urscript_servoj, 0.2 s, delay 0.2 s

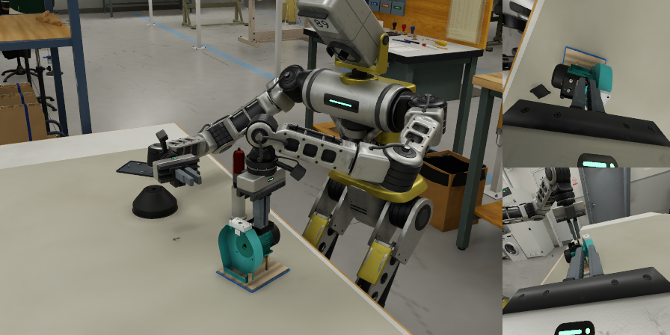R joints 39 37 -33 80 136 -61 99, 528 -107 173, 17 99 3, 99 -17 0, 10. L joints 83 24 -71 79 80 -104 150, 516 121 144, 0 1 -100, 99 14 0, 6. Torso joints 319. Base. Camera 1278 920 724, -62 -68 -38, -74 67 1
servoj([0.6842, 0.6449, -0.5809, 1.3925, 2.3652, -1.0647, 1.7307]) # right
rq_move(231) # right
servoj([1.4493, 0.4275, -1.2416, 1.3752, 1.4002, -1.8237, 2.6160]) # left
rq_move(240) # left
set_torso([0.319])
set_base([0.000, 0.000, 0.0000])

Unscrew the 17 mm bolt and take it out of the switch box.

servoj([1.4479, 0.4268, -1.2412, 1.3783, 1.3988, -1.8239, 2.6192]) # left
rq_move(242) # left
